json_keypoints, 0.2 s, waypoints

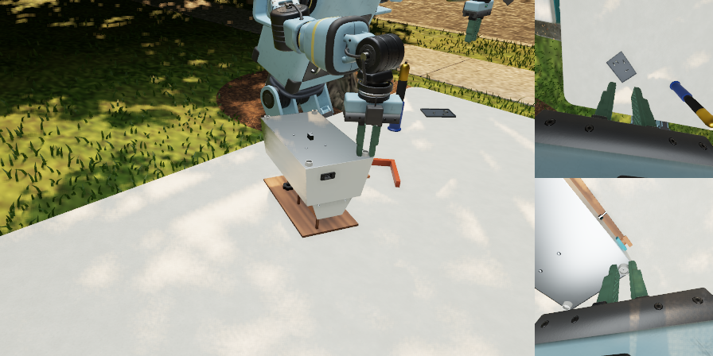R 603 -532 203, 0 0 -100, 73 68 0, 16. L 419 300 296, -1 -1 -100, 0 -100 1, 25. Base. Camera 1075 -1260 620, -63 59 -51, 67 74 1
{"right": {"points": [602.9, -532.5, 323.0, 589.9, -544.7, 203.0, 616.2, -520.2, 203.0]}, "left": {"points": [419.5, 300.7, 416.4, 418.5, 277.2, 296.5, 418.6, 322.7, 296.3]}, "base": [0.0, 0.0, 0.000]}

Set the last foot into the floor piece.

{"right": {"points": [602.3, -532.0, 321.2, 590.3, -543.1, 201.2, 614.5, -520.6, 201.3]}, "left": {"points": [419.7, 299.7, 416.4, 418.5, 277.1, 296.4, 418.5, 322.6, 296.4]}, "base": [0.0, 0.1, 0.000]}
